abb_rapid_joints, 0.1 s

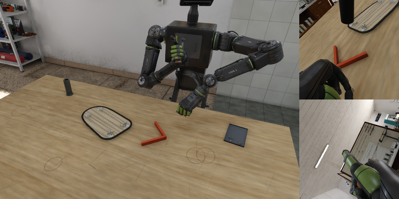R joints 32 4 -68 133 107 73 -31, 375 44 409, 60 63 49, 62 -76 21, 0, tips 66 95 80, 21 32 67, 6 29 60, -11 27 59, -29 44 73. L joints 103 42 -126 115 61 -29 55, 448 89 74, -9 -12 -99, -79 61 0, 0, tips 18 -40 105, 19 -54 107, 6 -43 67, -10 -41 60, -22 -40 55. Torso joints 362. Base. Camera 1330 255 728, -78 -32 -54, -38 93 0
T_ROB_R: MoveAbsJ [32.0,4.4,-68.5,132.5,107.3,72.7,-30.6], vmax, fine, tool0;
T_ROB_R: g_MoveTo 0.0;
T_ROB_R: Set_thumb [65.6,95.2,79.5];
T_ROB_R: Set_index [21.5,32.3,66.5];
T_ROB_R: Set_middle [5.5,29.0,59.6];
T_ROB_R: Set_ring [-10.9,26.6,58.6];
T_ROB_R: Set_little [-28.6,43.8,73.4];
T_ROB_L: MoveAbsJ [103.4,42.3,-125.9,114.5,61.0,-28.6,54.8], vmax, fine, tool0;
T_ROB_L: g_MoveTo 0.0;
T_ROB_L: Set_thumb [17.9,-40.1,105.0];
T_ROB_L: Set_index [19.0,-53.6,106.6];
T_ROB_L: Set_middle [6.2,-43.5,67.5];
T_ROB_L: Set_ring [-9.9,-41.4,60.4];
T_ROB_L: Set_little [-21.7,-39.9,55.0];
Set_torso [362.3];
Set_base [0.0,0.0,0.0];

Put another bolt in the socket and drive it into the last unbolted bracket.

T_ROB_R: MoveAbsJ [32.1,4.4,-68.4,132.6,107.5,72.7,-30.9], vmax, fine, tool0;
T_ROB_R: Set_thumb [64.1,95.4,80.6];
T_ROB_R: Set_index [21.5,33.5,63.1];
T_ROB_R: Set_middle [5.4,32.5,58.4];
T_ROB_R: Set_ring [-11.6,29.5,55.1];
T_ROB_R: Set_little [-28.7,43.9,72.3];
T_ROB_L: MoveAbsJ [103.6,42.2,-125.9,114.5,61.3,-28.6,54.7], vmax, fine, tool0;
T_ROB_L: Set_thumb [18.0,-41.5,103.8];
T_ROB_L: Set_index [19.0,-51.8,105.7];
T_ROB_L: Set_middle [5.9,-43.7,67.1];
T_ROB_L: Set_little [-21.5,-39.8,55.1];
Set_base [0.1,0.1,0.0];
